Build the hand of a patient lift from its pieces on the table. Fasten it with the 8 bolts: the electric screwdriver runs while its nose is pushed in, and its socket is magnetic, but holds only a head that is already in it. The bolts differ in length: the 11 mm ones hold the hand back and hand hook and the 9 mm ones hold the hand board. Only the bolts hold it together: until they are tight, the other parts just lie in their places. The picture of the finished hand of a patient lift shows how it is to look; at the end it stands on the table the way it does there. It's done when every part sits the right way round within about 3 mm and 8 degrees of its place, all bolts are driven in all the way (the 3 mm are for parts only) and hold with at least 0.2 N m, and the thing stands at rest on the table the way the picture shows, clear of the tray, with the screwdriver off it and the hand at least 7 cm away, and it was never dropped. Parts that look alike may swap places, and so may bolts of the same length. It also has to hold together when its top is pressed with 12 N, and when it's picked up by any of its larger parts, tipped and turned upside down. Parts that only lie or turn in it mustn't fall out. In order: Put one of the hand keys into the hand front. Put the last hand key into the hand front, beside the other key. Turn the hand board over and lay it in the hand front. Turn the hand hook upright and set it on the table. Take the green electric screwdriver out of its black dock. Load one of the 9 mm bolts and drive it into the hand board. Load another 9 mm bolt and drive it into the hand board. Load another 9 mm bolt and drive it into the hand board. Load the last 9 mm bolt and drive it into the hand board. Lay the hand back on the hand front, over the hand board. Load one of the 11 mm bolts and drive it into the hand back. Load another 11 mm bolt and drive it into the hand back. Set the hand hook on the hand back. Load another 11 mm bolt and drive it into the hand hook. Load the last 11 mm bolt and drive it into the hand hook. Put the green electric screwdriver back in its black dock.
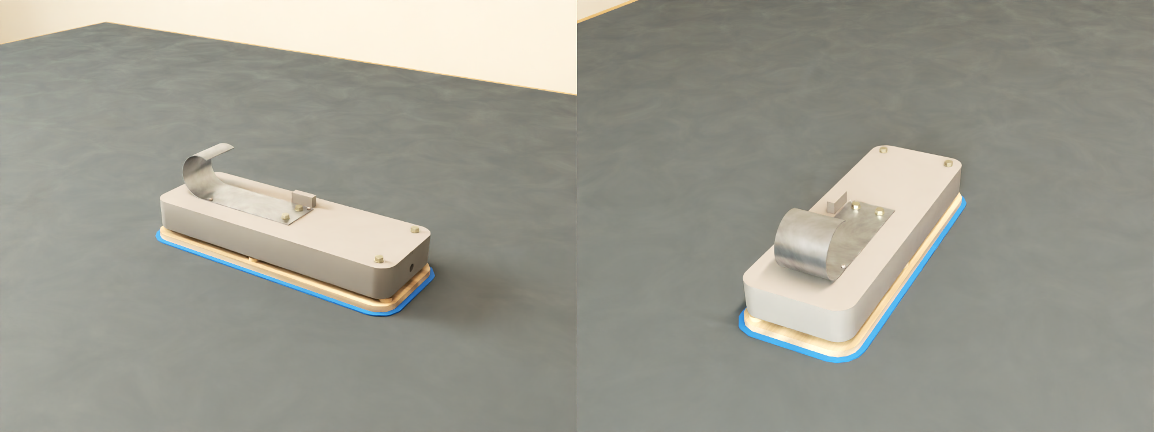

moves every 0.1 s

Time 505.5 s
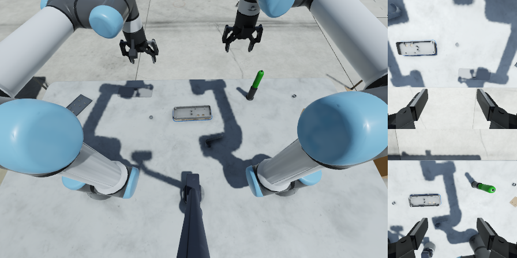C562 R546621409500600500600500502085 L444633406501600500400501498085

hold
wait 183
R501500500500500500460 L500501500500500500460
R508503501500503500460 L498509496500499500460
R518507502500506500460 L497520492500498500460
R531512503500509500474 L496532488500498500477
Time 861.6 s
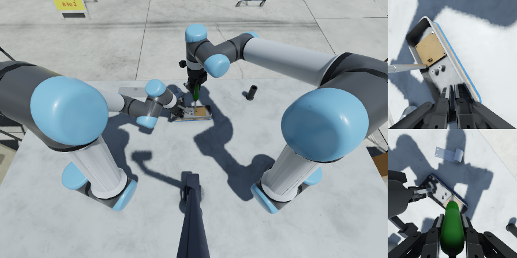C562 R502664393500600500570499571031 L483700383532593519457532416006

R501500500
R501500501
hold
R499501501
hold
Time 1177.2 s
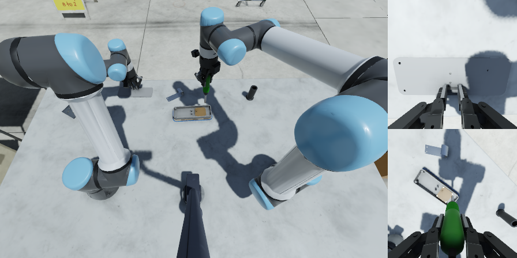C562 R514652395501600499575500566031 L408705433500600500400500502019

L500500500500500500493
L500500500
L500500500500500500490
hold
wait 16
R500499502 L500497500
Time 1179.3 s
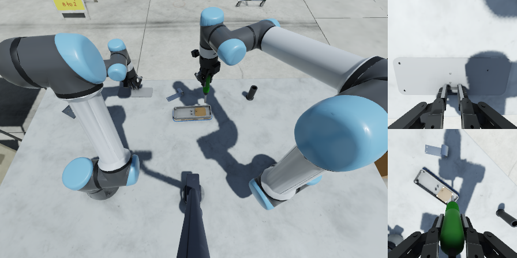C562 R514652395501600499575500566031 L408705433500600500400500502019

R500498508 L501488500
R499497517 L503478499500502500500
R499495528 L508471496499507500500
R499495535 L514469493499515500500
R499496537501500500500 L523474486499525500500
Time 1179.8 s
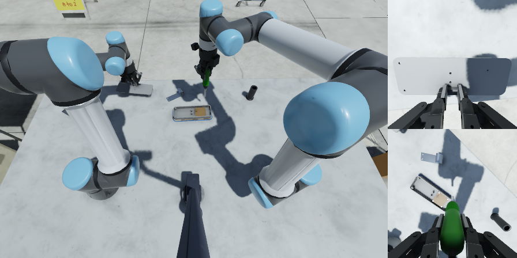C562 R514651406501600498575500566031 L412693431500600500401500514019

R499497534 L530481481499532500500
R499498525 L534487478500534500500
R498498515501500501500 L535491477499535500500
L535496477499535500500
R500499501 L536498477499535499500
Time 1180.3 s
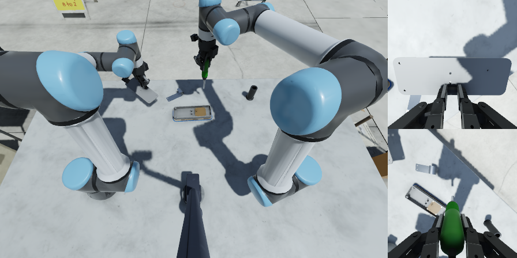C562 R513650418500600500575500566031 L430687419499600500429499570019

L537499476499535499500
R500499500 L536500476500535500500
L536500477500535500500
L536500477499535499500
L536500477499536499500
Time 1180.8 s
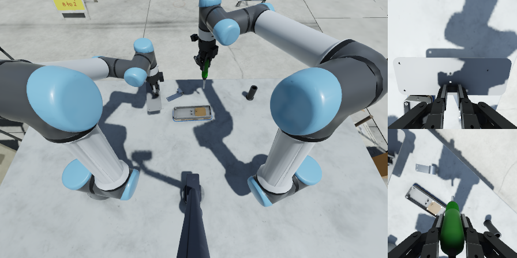C562 R513650418500600500575500566031 L450687406499600500488500599019

L535500477499535500500
L537499476499535500500
L536499475499535500500
L536499475500535499500
L535500476500535499500
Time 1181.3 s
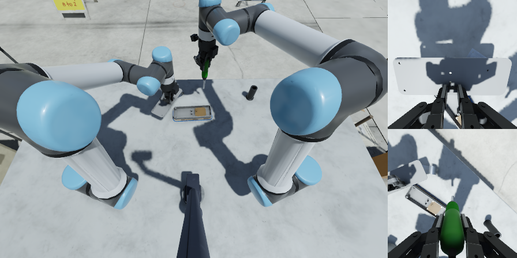C562 R513650418500600500575500566031 L470686393499600500552500585019

L535501477499535500500
L534501477499534500500
L536500477499535499500
L536499478499534499500
L533500479500532499500
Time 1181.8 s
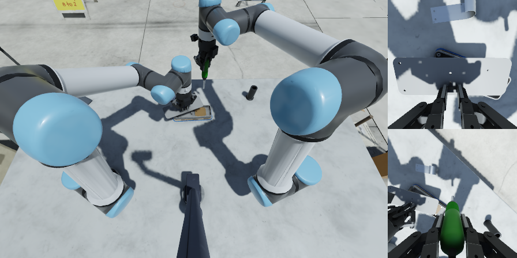C562 R513650418500600500575500566031 L489687380499600500594501534019

L527502483500527499500
L517508489500518500500
L508512494499508500500
L502508497500503499500
hold
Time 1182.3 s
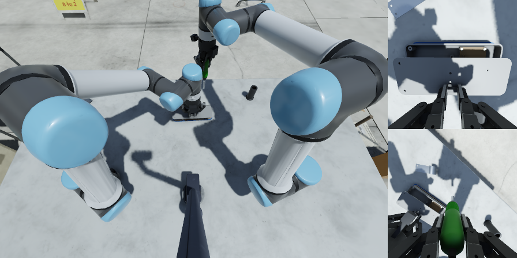C562 R513650418500600500575500566031 L497690374500600500600500505019

L500499501
hold
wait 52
L500500500
L500505505
L501511511
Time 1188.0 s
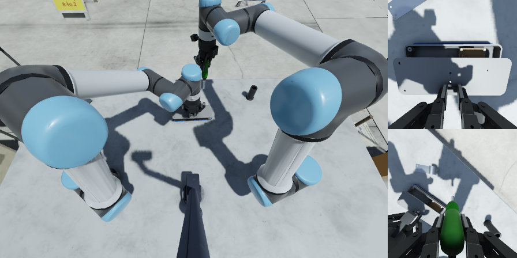C562 R513650418500600500575500566031 L498691376500600501600500506019

L501514515499499500500
L501512515500499500500
L500508510
L500505505
L501503501
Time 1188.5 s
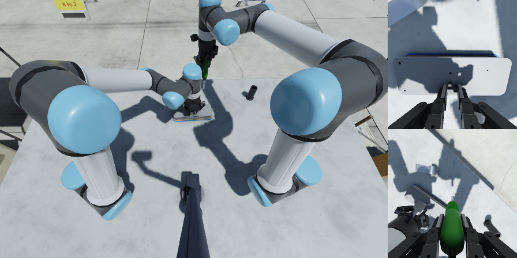C562 R513650418500600500575500566031 L498696382500600500600500506019

hold
hold
hold
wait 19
L499499500
hold
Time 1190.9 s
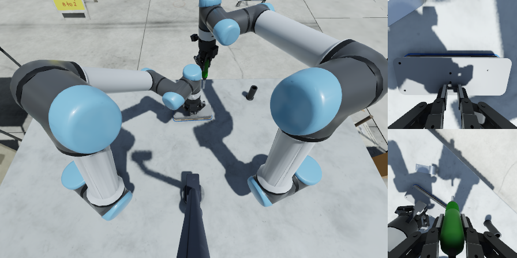C562 R513650418500600500575500566031 L498697381500600500600500506019

hold
L500501499
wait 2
L500501500
L501502500
hold
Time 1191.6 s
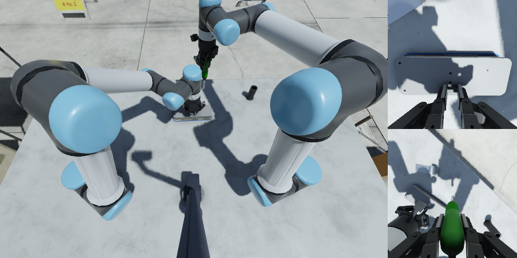C562 R513650418500600500575500566031 L498697381500600500600500506019

L500500500
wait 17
L499500500
hold
L499499500
hold
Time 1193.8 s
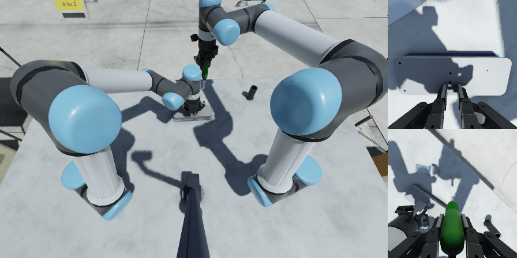C562 R513650418500600500575500566031 L498697381500600500600500506019

hold
hold
hold
L500500500
hold
hold
L501500500
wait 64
L500499499
hold
